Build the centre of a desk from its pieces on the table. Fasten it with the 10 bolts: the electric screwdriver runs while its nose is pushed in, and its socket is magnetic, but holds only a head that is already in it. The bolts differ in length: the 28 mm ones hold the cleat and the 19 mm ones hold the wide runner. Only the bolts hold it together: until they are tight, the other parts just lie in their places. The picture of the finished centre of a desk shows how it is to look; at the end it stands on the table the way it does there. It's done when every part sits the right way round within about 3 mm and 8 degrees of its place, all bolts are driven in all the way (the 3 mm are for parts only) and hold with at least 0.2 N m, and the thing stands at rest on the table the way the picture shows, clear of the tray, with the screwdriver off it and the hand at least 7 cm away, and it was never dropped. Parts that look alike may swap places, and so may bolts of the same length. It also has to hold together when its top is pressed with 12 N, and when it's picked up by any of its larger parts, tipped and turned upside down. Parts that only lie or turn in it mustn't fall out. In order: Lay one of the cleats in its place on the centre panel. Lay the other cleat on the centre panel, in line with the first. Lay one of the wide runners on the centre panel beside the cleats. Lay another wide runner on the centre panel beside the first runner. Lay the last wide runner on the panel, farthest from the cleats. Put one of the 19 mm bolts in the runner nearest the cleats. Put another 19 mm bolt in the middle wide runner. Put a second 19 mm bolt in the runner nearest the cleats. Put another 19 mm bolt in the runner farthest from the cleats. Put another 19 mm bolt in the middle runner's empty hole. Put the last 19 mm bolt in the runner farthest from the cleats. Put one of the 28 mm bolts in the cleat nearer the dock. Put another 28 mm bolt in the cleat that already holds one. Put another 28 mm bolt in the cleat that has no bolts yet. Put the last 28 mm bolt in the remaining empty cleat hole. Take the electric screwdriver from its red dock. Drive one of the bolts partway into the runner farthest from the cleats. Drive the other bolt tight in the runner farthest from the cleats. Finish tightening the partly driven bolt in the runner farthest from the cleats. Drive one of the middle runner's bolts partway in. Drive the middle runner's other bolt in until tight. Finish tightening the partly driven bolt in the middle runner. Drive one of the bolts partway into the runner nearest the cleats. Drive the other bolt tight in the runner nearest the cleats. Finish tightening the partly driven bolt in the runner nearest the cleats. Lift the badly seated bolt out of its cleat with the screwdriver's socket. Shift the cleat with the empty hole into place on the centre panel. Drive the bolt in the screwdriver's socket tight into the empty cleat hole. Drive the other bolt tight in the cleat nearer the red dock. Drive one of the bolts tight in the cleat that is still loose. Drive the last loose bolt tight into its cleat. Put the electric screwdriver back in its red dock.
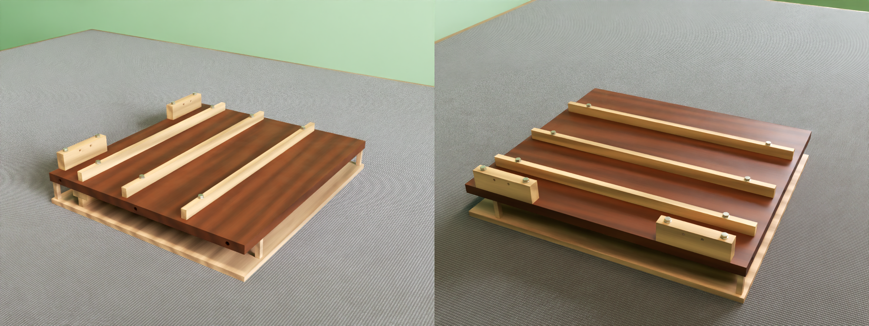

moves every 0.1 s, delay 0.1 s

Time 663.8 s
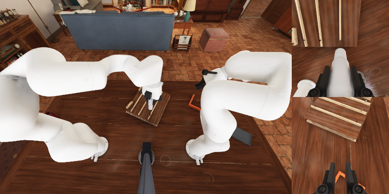C554 R590639372436577502503500600017e561562296 L507635340500600500590500455034e417558284

L500500500
hold
hold
hold
L500500500
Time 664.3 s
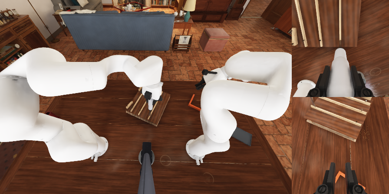C554 R590639372436577502503500600017e561562296 L507635340500600500590500455034e417558284

hold
L500500500
hold
hold
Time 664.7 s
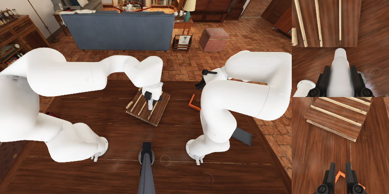C554 R590639372436577502503500600017e561562296 L507636340500600500590500455034e417558284

hold
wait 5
L500500501
L500500502
hold
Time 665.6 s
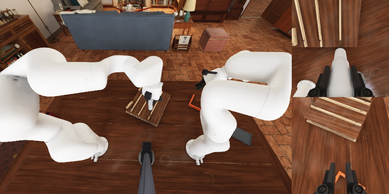C554 R590639372436577502503500600017e561562296 L507636340500600500589500455034e417558284

hold
L500500500
hold
hold
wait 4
